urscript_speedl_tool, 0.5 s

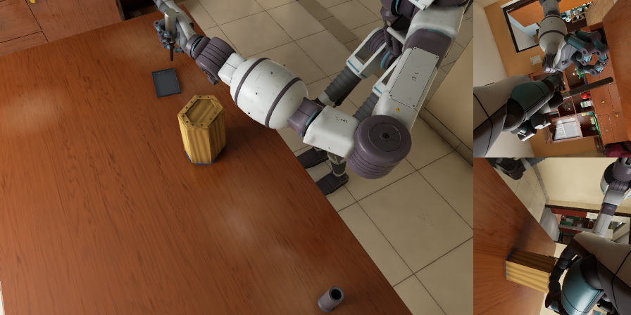R -208 766 932, -23 50 -83, 97 6 -23, 0, tips 24 50 133, 28 65 135, 8 55 83. L -251 627 837, -97 20 12, -6 25 -97, 0, tips 85 -117 98, 31 -42 85, 7 -41 71. Base. Camera 1008, 0 83 55, 100 -1 0

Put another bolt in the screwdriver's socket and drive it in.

speedl(in_tool([-0.028, 0.020, 0.049, -0.08, -0.19, -0.12]), a=5) # right
rq_move(255) # right
set_thumb([0.000, 0.000, 0.000]) # right
set_index([0.000, 0.000, 0.000]) # right
set_middle([0.000, 0.000, 0.000]) # right
speedl(in_tool([0.000, 0.000, 0.000, 0.00, 0.00, 0.00]), a=5) # left
rq_move(255) # left
set_thumb([0.000, 0.000, 0.000]) # left
set_index([0.000, 0.000, 0.000]) # left
set_middle([0.000, 0.000, 0.000]) # left
set_base([0.000, 0.000, 0.000])
